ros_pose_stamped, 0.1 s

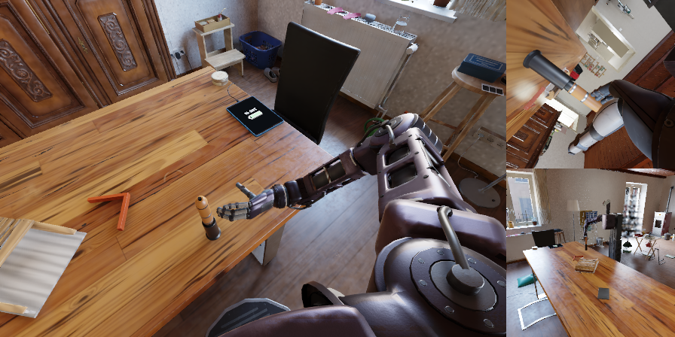R 413 -96 152, 75 66 -4, -66 75 6, 81, tips 12 -11 103, 18 89 104, 3 90 105, -11 90 102, -23 85 87. Base. Head -24 53. Camera 118 -33 683, 55 -24 -80, -41 -91 0
pose: {position: {x: 0.4127, y: -0.0956, z: 0.1520}, orientation: {x: -0.235, y: 0.681, z: 0.265, w: 0.641}}
gripper: {position: 0.0806}
thumb: {thumb_x: 0.0124, thumb_y: -0.0110, thumb_z: 0.1031}
index: {index_x: 0.0178, index_y: 0.0889, index_z: 0.1043}
middle: {middle_x: 0.0032, middle_y: 0.0897, middle_z: 0.1050}
ring: {ring_x: -0.0108, ring_y: 0.0897, ring_z: 0.1022}
little: {little_x: -0.0233, little_y: 0.0851, little_z: 0.0873}
base: {forward: 0.0000, left: 0.0000, turn_left: 0.000}
head: {pan: -0.419, tilt: 0.926}

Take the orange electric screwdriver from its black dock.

pose: {position: {x: 0.3817, y: -0.0856, z: 0.1351}, orientation: {x: -0.309, y: 0.659, z: 0.280, w: 0.626}}
thumb: {thumb_x: 0.0125, thumb_y: -0.0109, thumb_z: 0.1031}
index: {index_x: 0.0171, index_y: 0.0888, index_z: 0.1041}
middle: {middle_x: 0.0032, middle_y: 0.0898, middle_z: 0.1050}
ring: {ring_x: -0.0108, ring_y: 0.0898, ring_z: 0.1022}
little: {little_x: -0.0239, little_y: 0.0878, little_z: 0.0856}
base: {forward: 0.0000, left: -0.0002, turn_left: 0.000}
